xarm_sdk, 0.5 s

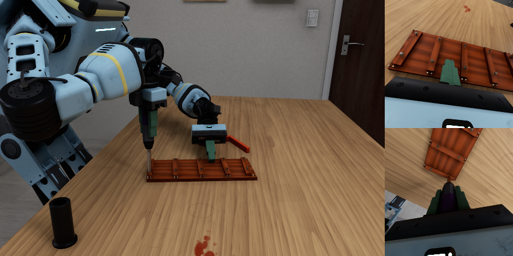R 365 -272 141, 0 0 -100, 75 -67 0, 30. L 532 -165 23, 17 -85 -50, -98 -19 -1, 0. Base. Camera 581 -1079 431, -11 94 -32, 99 12 1
right.set_servo_cartesian([364.7, -271.6, 140.9, 179.8, -0.1, 48.2])
right.set_gripper_position(230)
left.set_servo_cartesian([532.0, -165.1, 22.9, -179.2, -60.1, -79.6])
left.set_gripper_position(0)
base.move(0.0, 0.0, 0.0)

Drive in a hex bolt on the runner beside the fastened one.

right.set_servo_cartesian([365.8, -271.7, 157.5, 180.1, -0.2, 48.3])
right.set_gripper_position(0)
left.set_servo_cartesian([530.9, -162.8, 7.3, -180.1, -58.1, -79.0])
left.set_gripper_position(1)
